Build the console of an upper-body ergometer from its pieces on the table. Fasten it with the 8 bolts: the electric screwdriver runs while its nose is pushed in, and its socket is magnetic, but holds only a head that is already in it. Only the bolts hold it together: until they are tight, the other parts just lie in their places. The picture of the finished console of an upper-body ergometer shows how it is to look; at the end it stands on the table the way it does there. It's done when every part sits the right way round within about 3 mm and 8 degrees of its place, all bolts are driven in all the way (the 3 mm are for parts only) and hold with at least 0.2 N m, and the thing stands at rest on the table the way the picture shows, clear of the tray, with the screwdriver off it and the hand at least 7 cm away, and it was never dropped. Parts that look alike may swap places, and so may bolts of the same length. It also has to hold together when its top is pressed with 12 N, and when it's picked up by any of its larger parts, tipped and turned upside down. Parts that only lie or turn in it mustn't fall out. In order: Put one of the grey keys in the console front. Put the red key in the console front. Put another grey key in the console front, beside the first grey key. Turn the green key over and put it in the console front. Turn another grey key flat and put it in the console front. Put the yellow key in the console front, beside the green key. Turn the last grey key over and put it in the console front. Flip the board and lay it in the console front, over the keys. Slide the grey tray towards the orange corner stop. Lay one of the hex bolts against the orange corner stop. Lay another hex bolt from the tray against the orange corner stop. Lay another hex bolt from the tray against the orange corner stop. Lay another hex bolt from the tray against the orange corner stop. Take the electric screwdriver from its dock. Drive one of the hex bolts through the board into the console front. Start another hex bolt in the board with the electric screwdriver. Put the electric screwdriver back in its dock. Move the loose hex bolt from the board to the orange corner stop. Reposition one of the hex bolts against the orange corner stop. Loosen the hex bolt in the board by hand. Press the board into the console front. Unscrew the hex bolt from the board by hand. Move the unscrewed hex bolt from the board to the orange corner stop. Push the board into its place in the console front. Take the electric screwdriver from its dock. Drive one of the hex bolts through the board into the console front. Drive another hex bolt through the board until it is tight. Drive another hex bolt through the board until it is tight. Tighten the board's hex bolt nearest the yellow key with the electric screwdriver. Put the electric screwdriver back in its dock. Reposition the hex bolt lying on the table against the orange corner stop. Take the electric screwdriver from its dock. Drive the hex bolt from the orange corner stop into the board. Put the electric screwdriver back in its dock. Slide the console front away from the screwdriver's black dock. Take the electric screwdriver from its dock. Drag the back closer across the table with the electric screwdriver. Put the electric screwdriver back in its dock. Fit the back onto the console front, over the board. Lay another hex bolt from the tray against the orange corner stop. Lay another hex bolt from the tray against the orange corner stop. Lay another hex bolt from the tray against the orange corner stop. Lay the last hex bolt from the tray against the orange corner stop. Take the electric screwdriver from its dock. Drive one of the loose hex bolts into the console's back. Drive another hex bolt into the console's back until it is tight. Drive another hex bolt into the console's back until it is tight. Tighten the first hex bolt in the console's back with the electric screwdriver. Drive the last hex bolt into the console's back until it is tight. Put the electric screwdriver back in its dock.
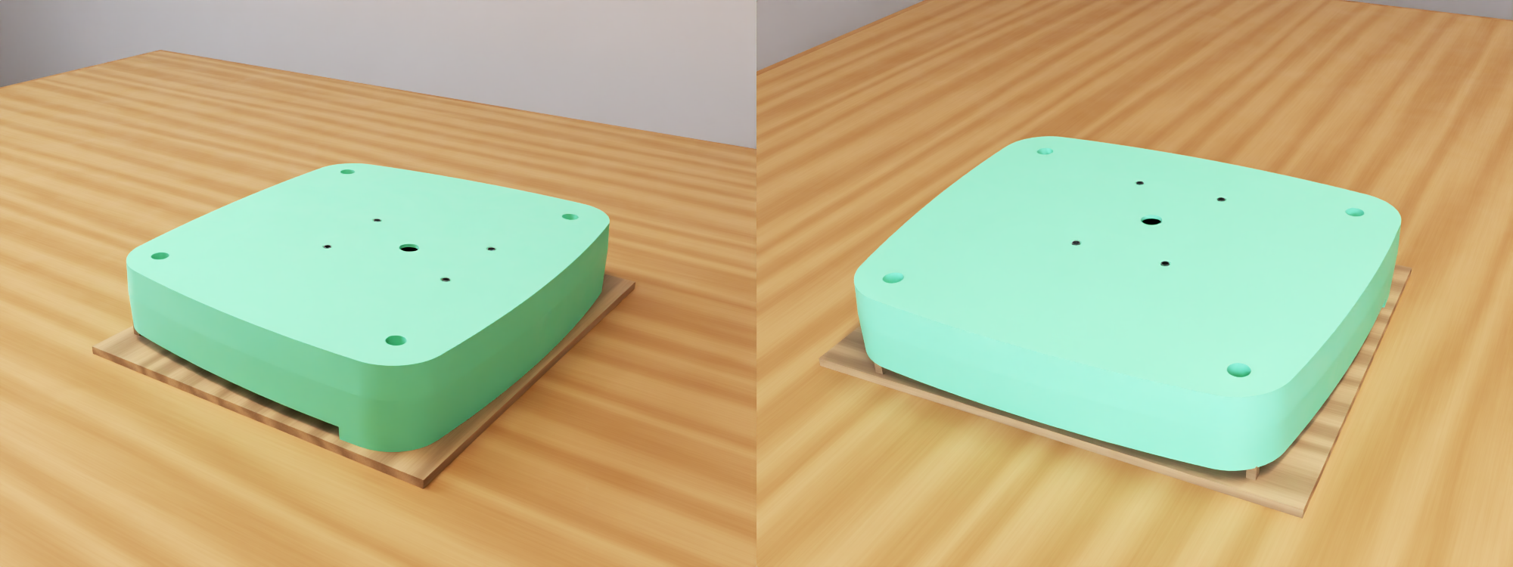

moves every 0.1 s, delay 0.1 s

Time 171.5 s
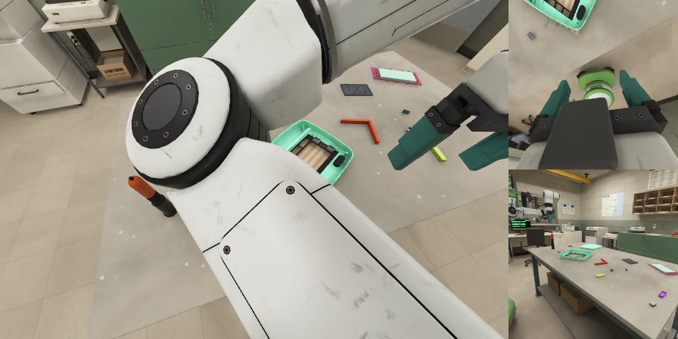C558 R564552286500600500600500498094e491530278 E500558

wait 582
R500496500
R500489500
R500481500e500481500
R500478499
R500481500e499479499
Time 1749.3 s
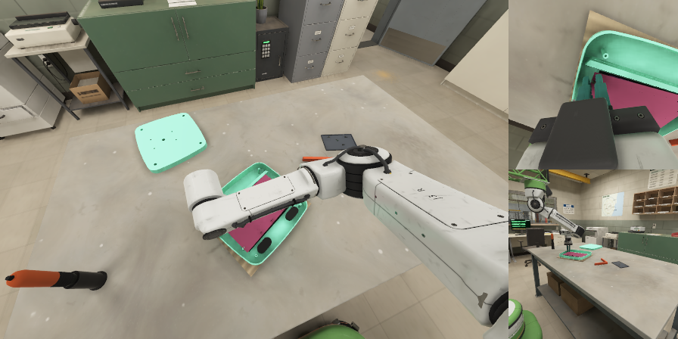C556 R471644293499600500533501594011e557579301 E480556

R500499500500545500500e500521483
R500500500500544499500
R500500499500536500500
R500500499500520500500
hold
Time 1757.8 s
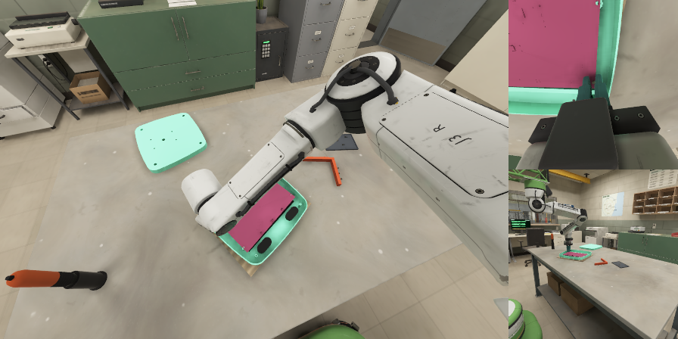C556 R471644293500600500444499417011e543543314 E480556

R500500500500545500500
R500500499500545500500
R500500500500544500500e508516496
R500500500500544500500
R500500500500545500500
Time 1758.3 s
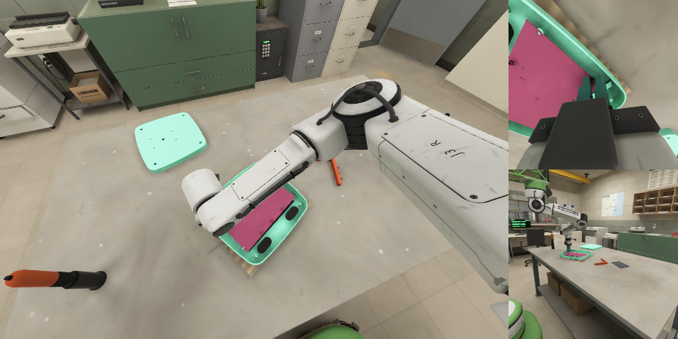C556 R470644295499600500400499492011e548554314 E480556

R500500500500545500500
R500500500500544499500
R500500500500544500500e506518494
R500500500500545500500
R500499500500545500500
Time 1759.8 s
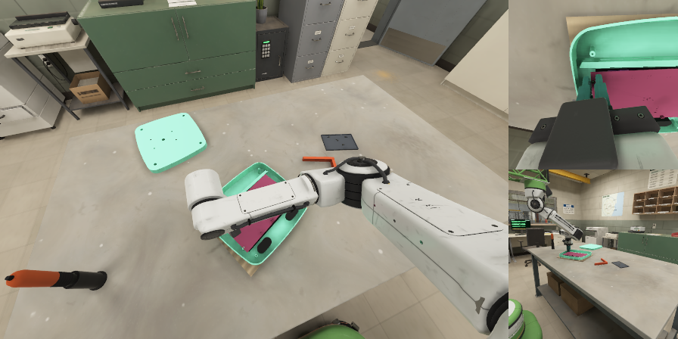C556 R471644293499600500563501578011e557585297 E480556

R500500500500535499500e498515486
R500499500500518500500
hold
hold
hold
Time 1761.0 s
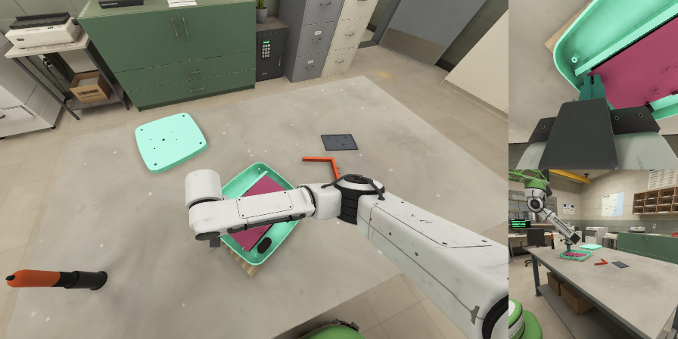C556 R471644293499600500592501540005e557592291 E480556

R500500500500473500500
R500500500501460500500e501480518
R500500500501456500500
R501500500500455500500
R501501500500455499500e498476517
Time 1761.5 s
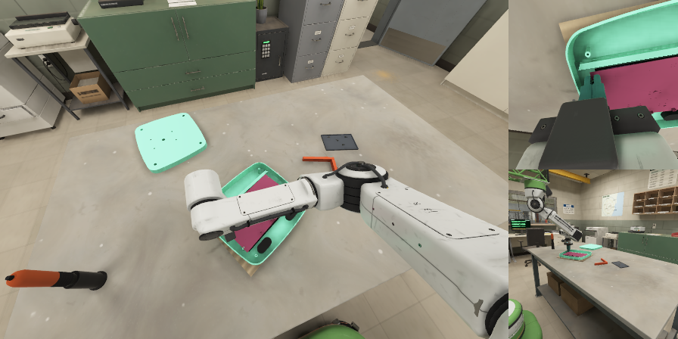C556 R471644293499600500562500578005e557585297 E480556

R501501500500455499500
R501501500500455499500
R501501500500456500500
R501501500500456500500e495476513
R501501500501455499500
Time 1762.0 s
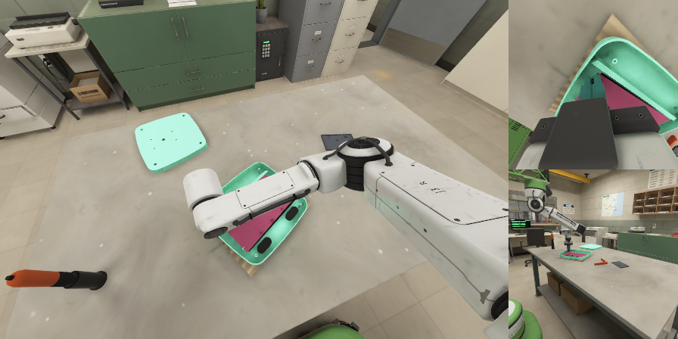C556 R471644293499600499487500599005e556574304 E480556

R501500500501455499500
R501501500500455500500
R501501500500455500500
R501501500501455500500e491477508
R501501500501455499500
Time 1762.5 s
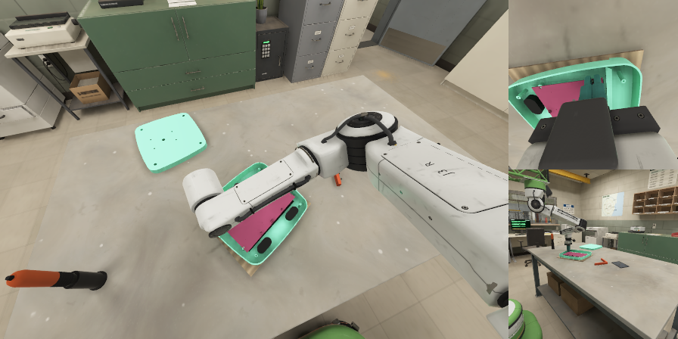C556 R471644293499600499419500559005e553562309 E480556

R501501500500455499500
R501501500500456500500
R501501500500456500500
R500500501501455500500
R500500500500455499500e488480504
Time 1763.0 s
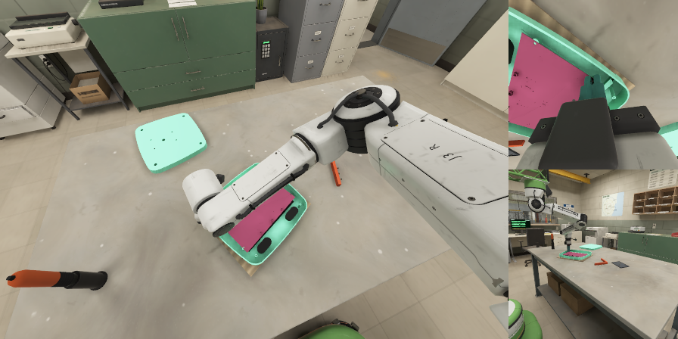C556 R471644293499600499403499475005e547551313 E480556

R500500500500455500500
R500500500500455500500
R500500500500456500500e488482502
R500500500500456500500
R500500500500455500500
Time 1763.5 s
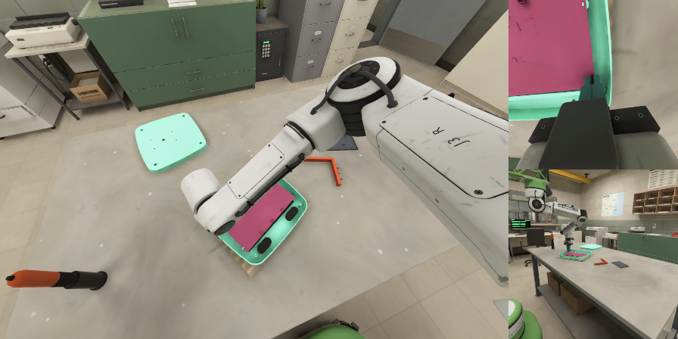C556 R471644293500600499451500413005e541541314 E480556

R499500500500465500500
R499500500500482500500
R499500500500495501500
hold
hold
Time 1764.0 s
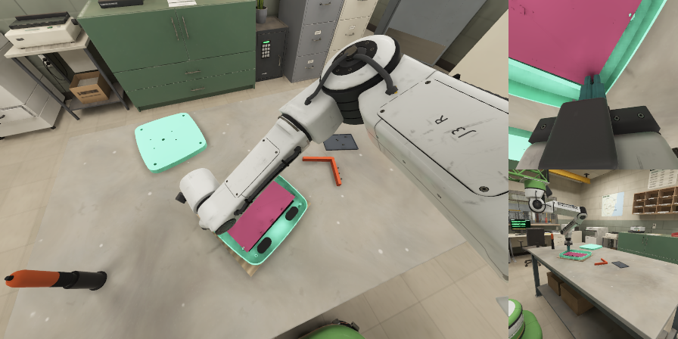C556 R471644293501600499490499401005e539537314 E480556

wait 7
R499499499
R500499499
R500498499
hold
R500498500e498496500
hold
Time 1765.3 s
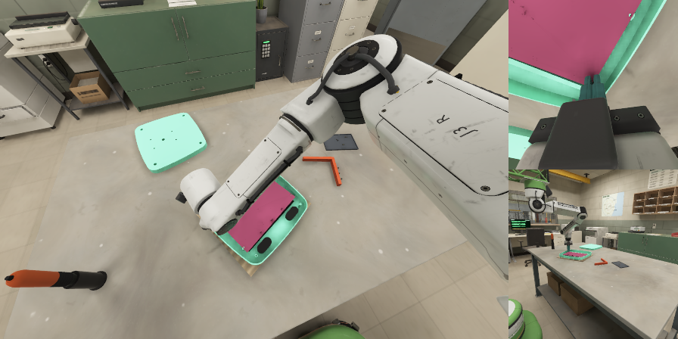C556 R471643293500600500489500401005e539537314 E480556

hold
hold
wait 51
R500499500
R500497500
R500495500
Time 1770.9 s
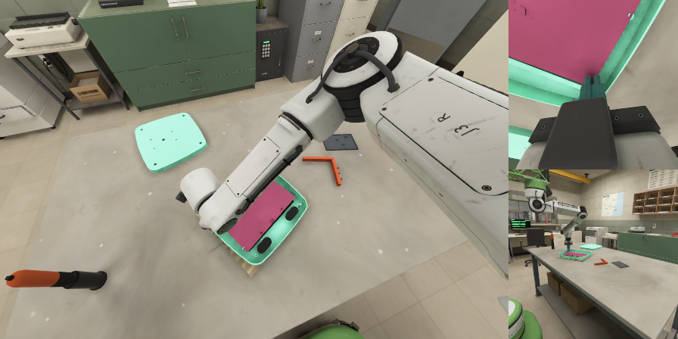C556 R471643293500600499489499401005e539536314 E480556

R500494500
R500493500
R500490500
R500486500
R500485499
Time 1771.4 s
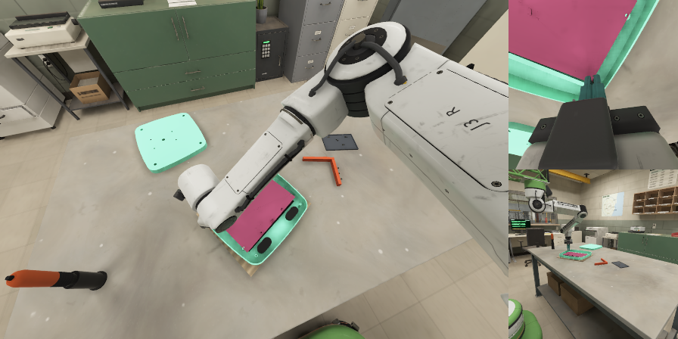C556 R471639293500600500489500401005e540534315 E480556

R500487499
R500492500
hold
hold
hold
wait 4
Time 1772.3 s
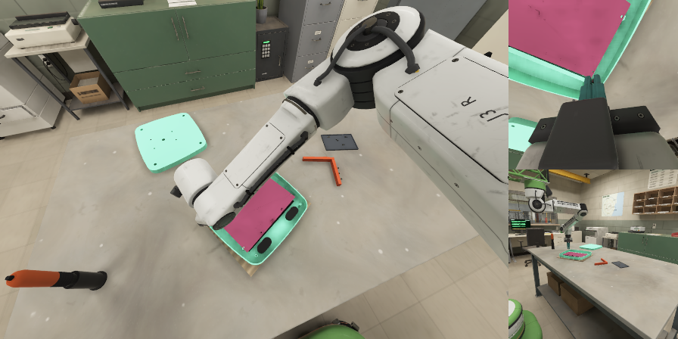C556 R471635293500600499489499401005e541530315 E480556

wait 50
R502499500500501500500
R509498503500507501500
R519497506499514503500
R531496509498523504500
R540494511498529505500
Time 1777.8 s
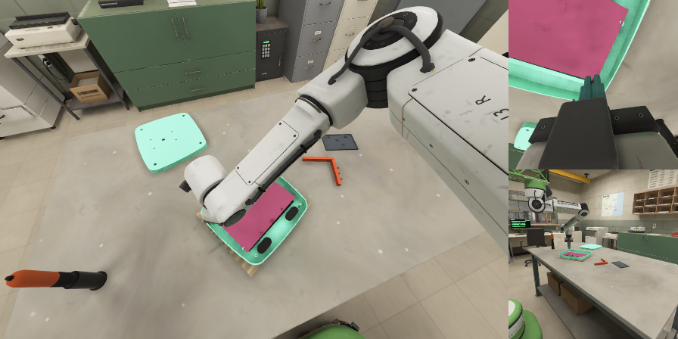C556 R477634295497600499476498403005e546531316 E480556

R543494514498532506500
R544495516497532506500e566504491
R543497517496532506500
R542497516496532506500
R541497514495532506500
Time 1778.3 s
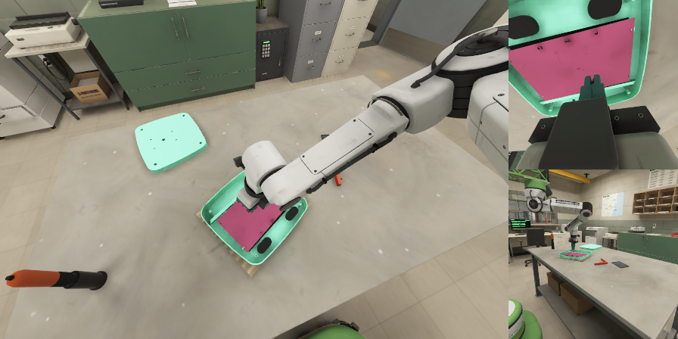C556 R501631303484599498424487437005e586534311 E480556

R542497514495532505500
R543497515494532505500
R542498515493531506500
R542499514492531506500
R542499514492531506500
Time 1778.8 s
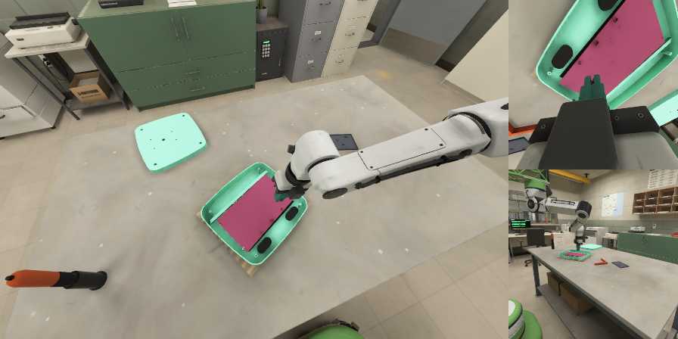C556 R523630311473596499404473490005e614537294 E480556

R543500515491531506500
R545501515490531506500
R545501515489530506500
R544500515489530506500e523495470
R544500515488530506500
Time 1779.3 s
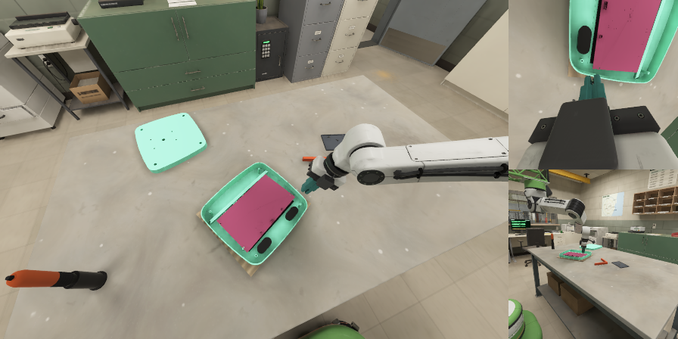C556 R545631319462593499418467547005e631537276 E480556

R545502514487530505500
R544504514487529505500
R542507514486529506500
R542510515485529506500
R542513516485528506500e504513488
